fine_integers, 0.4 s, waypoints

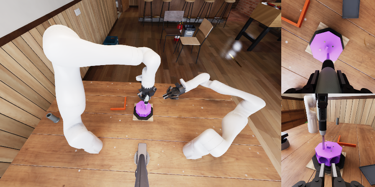R 416 -175 160, -32 89 -33, 94 34 0, 12. L 335 -17 237, 0 0 -100, 50 -87 0, 34. Camera -85 4 819, 62 3 -79, 5 -100 0
41605,-17496,16038,-11442,-16359,-8084,1187,33517,-1708,23714,-30317,-8113,30,3419

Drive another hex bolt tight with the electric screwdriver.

41603,-17506,16035,-11444,-16357,-8084,1186,33424,-1668,23068,-30350,-8108,37,2443
